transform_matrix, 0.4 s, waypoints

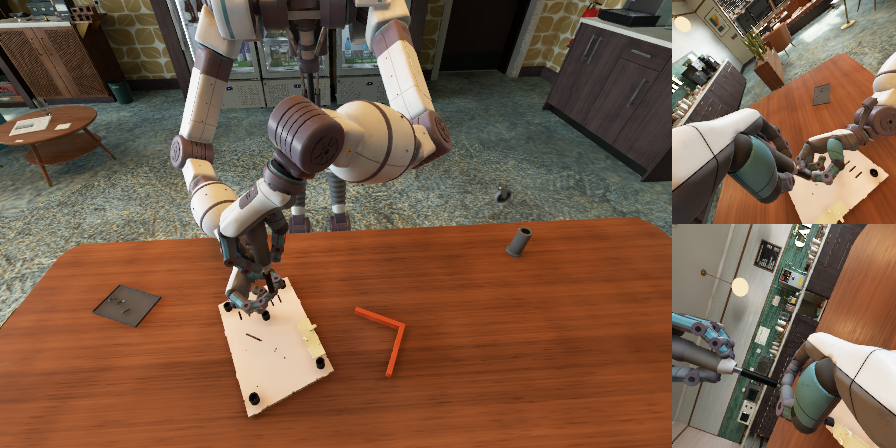R 737 -80 934, 50 84 21, 87 -49 -7, 0, tips 25 51 133, 28 66 135, 9 56 79. L 738 -84 1061, 5 9 -100, -27 96 7, 19, tips 22 -38 152, 34 -80 154, 9 -75 155. Base. Camera 1112 38 1487, -73 3 -68, 5 100 -2
right matrix: -0.043 0.868 0.495 0.737 -0.216 -0.492 0.843 -0.080 0.975 -0.071 0.209 0.934; gripper: 0.000; thumb: 0.025 0.051 0.133; index: 0.028 0.066 0.135; middle: 0.009 0.056 0.079
left matrix: -0.963 -0.266 0.050 0.738 -0.261 0.961 0.085 -0.084 -0.071 0.069 -0.995 1.061; gripper: 0.019; thumb: 0.022 -0.038 0.152; index: 0.034 -0.080 0.154; middle: 0.009 -0.075 0.155
base: 0.000 0.000 0.000

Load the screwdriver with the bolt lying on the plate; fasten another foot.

right matrix: -0.042 0.868 0.495 0.737 -0.217 -0.492 0.843 -0.080 0.975 -0.072 0.209 0.934; thumb: 0.026 0.057 0.130; index: 0.029 0.059 0.131; middle: 0.009 0.056 0.080
left matrix: -0.861 -0.507 0.023 0.737 -0.503 0.859 0.095 -0.084 -0.068 0.071 -0.995 1.060; gripper: 0.004; thumb: 0.026 -0.069 0.140; index: 0.030 -0.057 0.145; middle: 0.008 -0.066 0.151
base: 0.000 0.000 0.001
